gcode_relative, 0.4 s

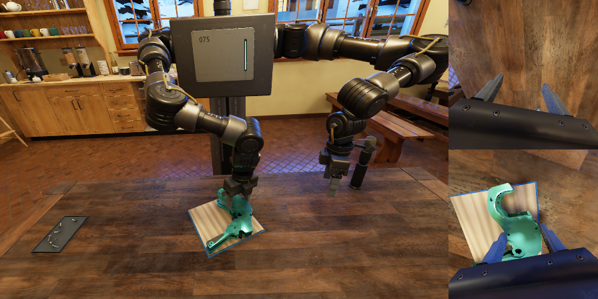R 375 38 50, -8 -11 -99, -55 83 -5, 68. L 390 335 142, 0 -1 -100, 97 -25 0, 80. Base. Camera 913 33 572, -87 -5 -49, -3 100 -5

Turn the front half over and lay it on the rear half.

T1 G91 G1 X0.8 Y-0.5 Z-1.3 A0.4 B-0.1 C0.0 S58.0
